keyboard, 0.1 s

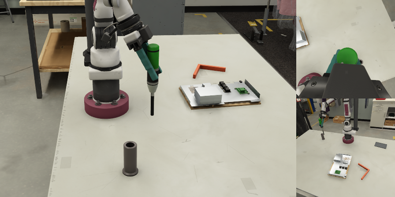R 30 454 1024, 48 87 -13, -27 1 -96, 33. Camera 1496, 1 47 89, 100 -2 0

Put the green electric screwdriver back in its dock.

> a10 s19 e4 x9
